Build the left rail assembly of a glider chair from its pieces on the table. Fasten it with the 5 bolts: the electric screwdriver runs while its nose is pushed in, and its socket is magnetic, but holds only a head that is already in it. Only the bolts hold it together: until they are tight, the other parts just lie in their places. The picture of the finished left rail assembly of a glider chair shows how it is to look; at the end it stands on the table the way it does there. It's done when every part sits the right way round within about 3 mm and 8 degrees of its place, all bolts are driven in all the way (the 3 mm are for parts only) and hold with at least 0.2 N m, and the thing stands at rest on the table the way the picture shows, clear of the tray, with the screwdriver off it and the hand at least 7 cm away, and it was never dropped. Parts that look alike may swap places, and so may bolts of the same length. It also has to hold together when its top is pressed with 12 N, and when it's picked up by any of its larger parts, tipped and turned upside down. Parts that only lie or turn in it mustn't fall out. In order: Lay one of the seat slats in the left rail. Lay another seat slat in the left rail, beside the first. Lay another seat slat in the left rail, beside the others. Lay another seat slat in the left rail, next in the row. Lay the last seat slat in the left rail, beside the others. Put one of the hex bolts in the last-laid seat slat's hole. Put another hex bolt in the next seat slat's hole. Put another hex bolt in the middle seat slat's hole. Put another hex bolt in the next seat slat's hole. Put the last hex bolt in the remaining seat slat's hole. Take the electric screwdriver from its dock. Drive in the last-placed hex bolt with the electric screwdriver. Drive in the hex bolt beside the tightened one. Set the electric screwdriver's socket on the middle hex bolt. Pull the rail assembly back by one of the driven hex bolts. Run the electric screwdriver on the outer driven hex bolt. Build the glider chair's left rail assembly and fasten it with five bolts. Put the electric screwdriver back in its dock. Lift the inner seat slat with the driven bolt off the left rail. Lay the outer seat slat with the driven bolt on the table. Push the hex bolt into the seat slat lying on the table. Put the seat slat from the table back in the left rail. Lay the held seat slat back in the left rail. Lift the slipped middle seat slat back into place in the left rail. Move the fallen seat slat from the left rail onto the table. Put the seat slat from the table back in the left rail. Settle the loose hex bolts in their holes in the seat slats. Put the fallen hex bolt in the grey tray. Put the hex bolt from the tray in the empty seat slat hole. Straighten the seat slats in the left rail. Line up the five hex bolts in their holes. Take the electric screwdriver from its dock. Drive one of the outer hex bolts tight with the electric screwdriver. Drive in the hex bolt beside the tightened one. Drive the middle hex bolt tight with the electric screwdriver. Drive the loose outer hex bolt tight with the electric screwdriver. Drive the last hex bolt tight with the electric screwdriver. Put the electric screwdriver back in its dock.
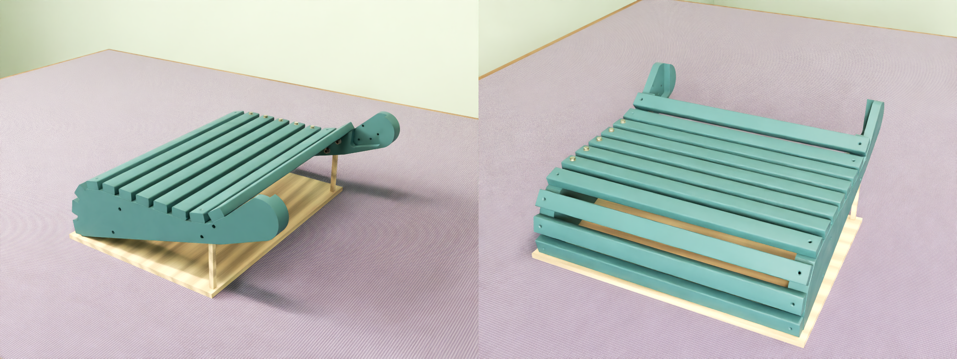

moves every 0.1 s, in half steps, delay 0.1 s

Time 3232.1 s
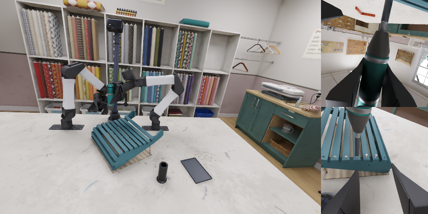C522 R413602467538543418424463446062 L425579455436525427575498434037

hold
hold
hold
hold
hold
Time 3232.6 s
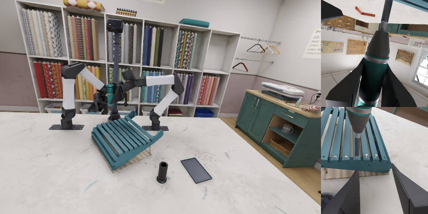C522 R413602467538543418424463446062 L425579455436525427575498434037

hold
hold
hold
hold
hold
